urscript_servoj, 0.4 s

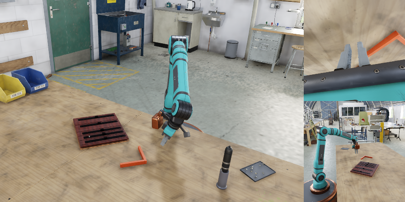R joints -32 8 106 -20 74 121, 626 258 68, 5 -35 -93, 99 13 0, 16. Base. Camera 1670 808 858, -77 -47 -43, -54 84 5
servoj([-0.5507, 0.1353, 1.8573, -0.3431, 1.2939, 2.1130])
rq_move(218)
set_base([0.000, 0.000, 0.0000])

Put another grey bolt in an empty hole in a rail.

servoj([-0.7555, 0.1904, 1.8108, -0.4361, 1.3317, 2.1281])
set_base([0.000, 0.000, 0.0001])
